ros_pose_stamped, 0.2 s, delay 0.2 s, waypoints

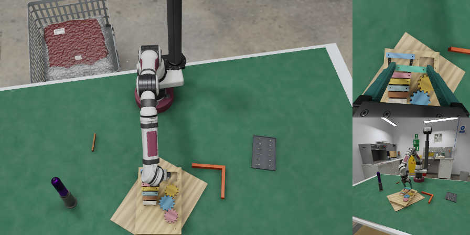R 395 -36 79, -37 9 -92, 19 98 2, 73. Camera 978 -49 1504, -50 7 -87, 16 99 -1
pose: {position: {x: 0.3953, y: -0.0364, z: 0.0793}, orientation: {x: -0.094, y: -0.977, z: -0.027, w: 0.192}}
gripper: {position: 0.0732}

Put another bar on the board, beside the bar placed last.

pose: {position: {x: 0.3945, y: -0.0667, z: 0.0573}, orientation: {x: -0.081, y: -0.978, z: -0.019, w: 0.190}}
gripper: {position: 0.0652}
